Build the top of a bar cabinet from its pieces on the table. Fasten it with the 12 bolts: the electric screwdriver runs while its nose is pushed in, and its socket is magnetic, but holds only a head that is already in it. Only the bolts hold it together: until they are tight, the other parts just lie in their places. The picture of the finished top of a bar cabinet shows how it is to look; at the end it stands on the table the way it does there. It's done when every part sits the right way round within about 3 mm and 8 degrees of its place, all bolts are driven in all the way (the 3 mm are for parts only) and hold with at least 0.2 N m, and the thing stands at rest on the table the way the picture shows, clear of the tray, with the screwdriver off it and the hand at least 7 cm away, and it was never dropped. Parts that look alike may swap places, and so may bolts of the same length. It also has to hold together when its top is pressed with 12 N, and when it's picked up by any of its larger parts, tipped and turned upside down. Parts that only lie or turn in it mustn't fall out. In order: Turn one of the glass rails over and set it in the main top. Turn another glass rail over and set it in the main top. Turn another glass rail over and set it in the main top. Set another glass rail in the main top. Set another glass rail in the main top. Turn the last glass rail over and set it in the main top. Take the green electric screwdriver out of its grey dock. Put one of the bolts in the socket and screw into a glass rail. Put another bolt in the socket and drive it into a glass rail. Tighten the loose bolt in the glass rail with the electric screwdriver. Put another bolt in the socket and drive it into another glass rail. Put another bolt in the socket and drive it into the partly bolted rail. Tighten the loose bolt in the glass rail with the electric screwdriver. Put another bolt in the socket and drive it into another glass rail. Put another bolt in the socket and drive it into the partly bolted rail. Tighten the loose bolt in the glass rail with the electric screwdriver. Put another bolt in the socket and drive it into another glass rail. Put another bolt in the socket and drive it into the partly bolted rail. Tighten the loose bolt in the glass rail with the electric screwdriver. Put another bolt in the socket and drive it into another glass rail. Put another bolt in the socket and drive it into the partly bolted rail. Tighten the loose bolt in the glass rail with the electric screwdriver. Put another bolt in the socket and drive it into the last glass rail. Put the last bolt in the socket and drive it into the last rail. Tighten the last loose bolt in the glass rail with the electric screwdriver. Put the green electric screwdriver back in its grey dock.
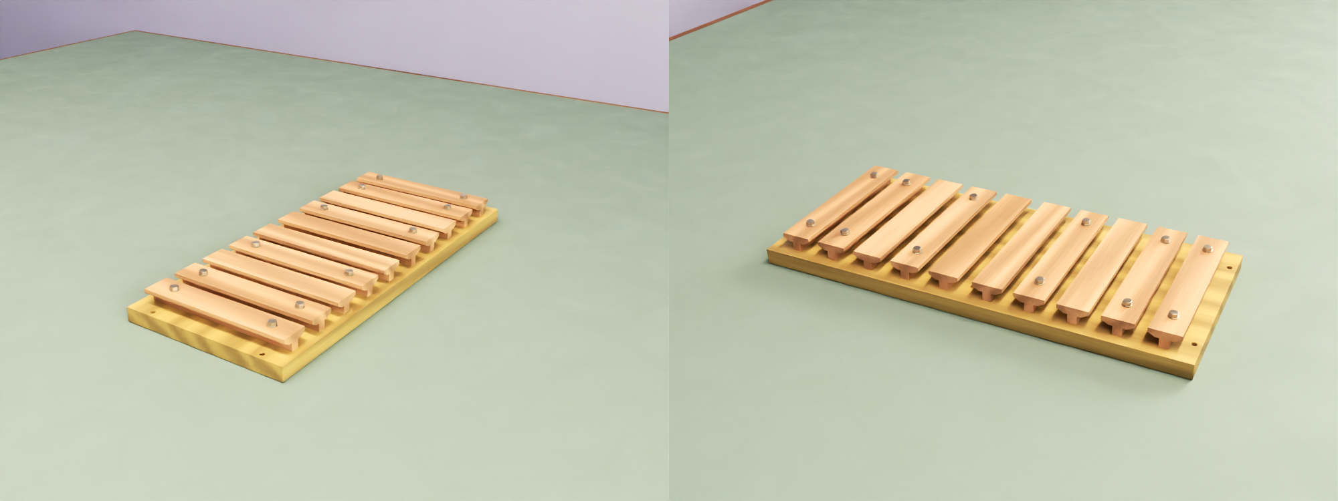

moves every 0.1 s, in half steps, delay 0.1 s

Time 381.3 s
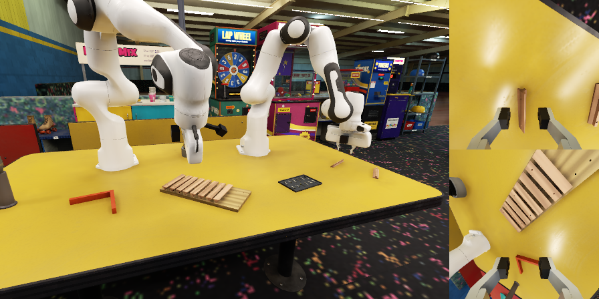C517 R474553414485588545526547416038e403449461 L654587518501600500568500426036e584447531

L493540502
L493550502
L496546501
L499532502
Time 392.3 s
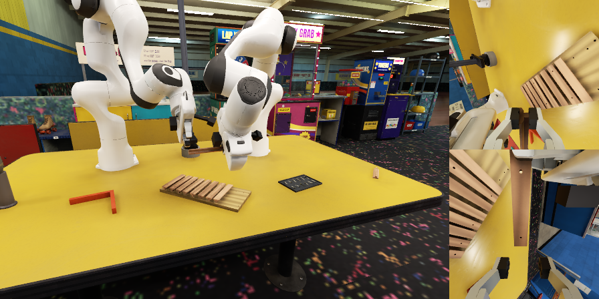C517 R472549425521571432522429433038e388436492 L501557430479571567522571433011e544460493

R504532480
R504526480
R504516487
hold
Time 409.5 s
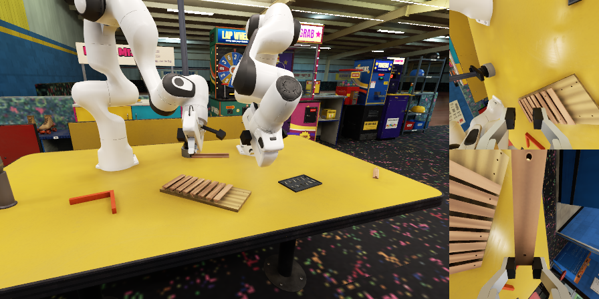C517 R476560421496579439495439421020e397440480 L526558438477574563526567430022e550452502

R541512515516552495500 L600514529487486494500
R541516515516550495500e536528459 L602516529485488493500
R545516516516550495500 L602516529486488491500
R546514514515550492500 L597516530488488492500
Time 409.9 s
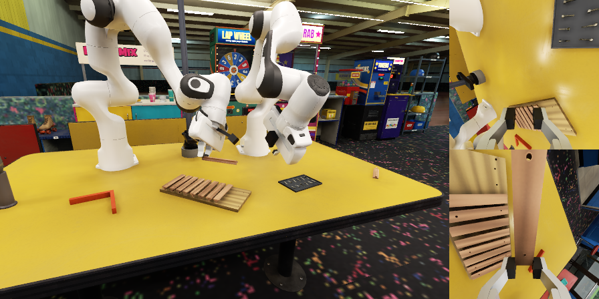C517 R486563425476587457458451423020e406446471 L550562445475582551536557426022e554445513

R546514514514550490500 L598514528488488492500
R544516514512550487500 L596512528486488491500
R542516513512552487500 L596512528486488491500
R542516513512550487500 L599514526488488492500
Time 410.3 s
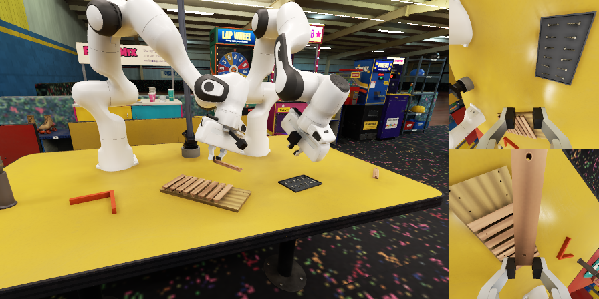C517 R495567428471593476428463442020e413453464 L571565451475588541546548425022e558442519

R544514514511550485500 L601516527488488490500
R542514513507550483500 L601516527488486490500
R542514513505550483500 L598516528488486490500
R540516512505550483500 L599516531488488490500
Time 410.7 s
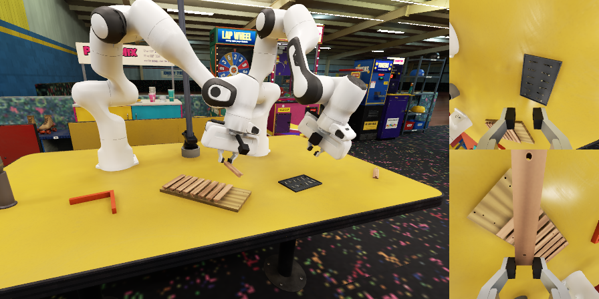C517 R503569430475596491409474467020e416456461 L590568456477592532555539426022e561442521

R543516511503550482500 L599518531488488490500
R545514512502550482500 L599518531488488490500
R546516512502550482500 L598520535489488488500
R546516512500550481500 L599520537489488488500
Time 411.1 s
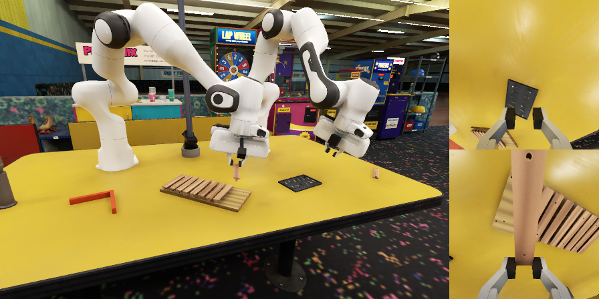C517 R512572433486599500401486504020e420460460 L611571463481596522564529428022e566443523

R543524511497548482500 L599518537489488488500
R538530512495544484500e520520498 L600514535489486488500
R525544508495530490500 L599512533489486488500
R514550502498516493500 L597514530491488489500
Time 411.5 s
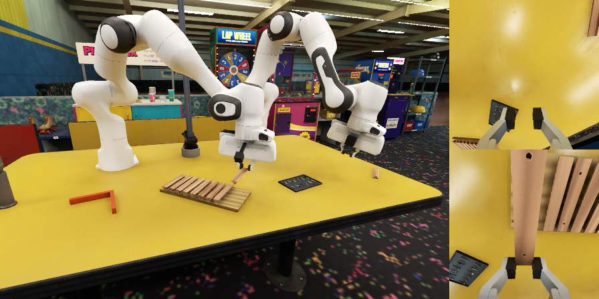C517 R521579435499600500408498539020e425465459 L635575472488599511573517434022e574445522

R506546502499506496500 L599514524491488489500
R502532501 L601516525491488489500
R501516503 L601516527491488487500
L597518526491488487500
